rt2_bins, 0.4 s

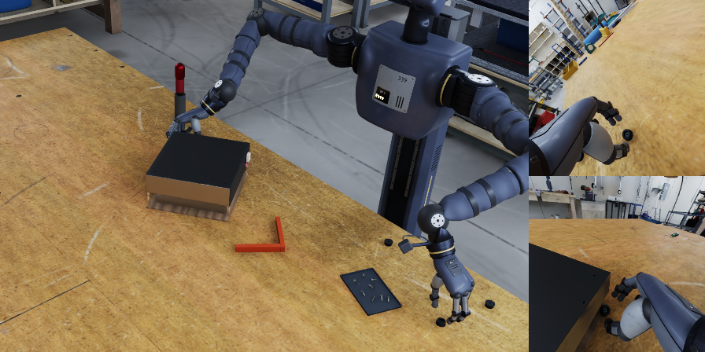R 513 -484 50, 43 25 -87, 58 -81 5, 40, tips 15 19 124, 24 74 126, 6 74 125, -10 40 66, -21 39 60. L 554 475 43, 0 0 -100, -25 -97 0, 40, tips 15 -19 125, 23 -75 125, 6 -74 125, -10 -40 66, -21 -39 60. Base. Camera 1741 876 1152, -64 -53 -55, -67 74 6

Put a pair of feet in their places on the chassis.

0 130 128 125 128 128 128 148 128 128 128 128 128 128 128 128 128 128 128 128 128 128 128 128 128 128 128 128 128 149 128 128 128 128 128 128 128 128 128 128 128 128 128 128 128 128 128 128
